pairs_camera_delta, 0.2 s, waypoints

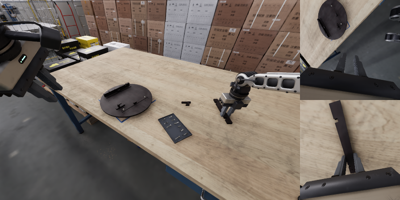R 397 74 620, -1 76 64, 100 4 -3, 23. L -239 -19 292, -2 47 88, -1 88 -47, 24. Base. Head -13 40. Camera 469, 0 -77 -64

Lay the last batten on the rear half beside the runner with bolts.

R: position x=+0 y=+0 z=+0 rotation rx=+0.0 ry=+0.1 rz=+0.0 grip=-9 | base forward=+0 left=+0 turn_left=+0.0
